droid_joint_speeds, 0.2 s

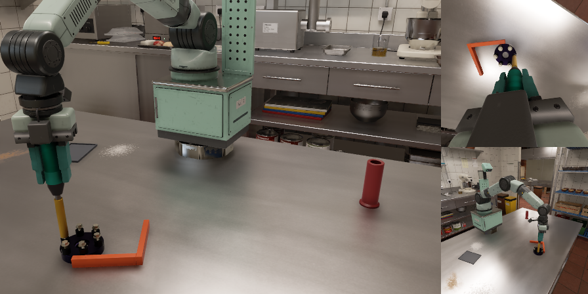R joints 1 59 8 65 -9 57 -25, 620 9 169, 0 0 -100, 56 -83 0, 33. Camera 1084 568 480, -84 -40 -36, -42 91 0

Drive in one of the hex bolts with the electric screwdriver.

[0.00, 0.00, 0.00, 0.00, 0.00, 0.00, 0.00, 1.00]
